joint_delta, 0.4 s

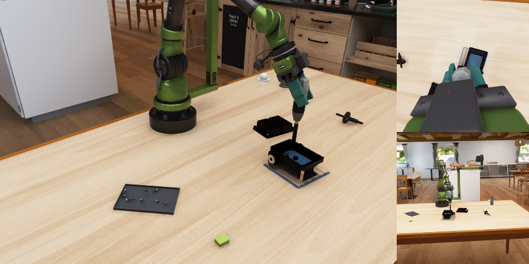R joints -4 6 9 115 -5 32 -16, 440 111 204, 50 16 -85, 31 -95 0, 35. Camera 875 -647 553, -66 58 -48, 66 75 0

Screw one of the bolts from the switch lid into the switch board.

R500504500505504490501465
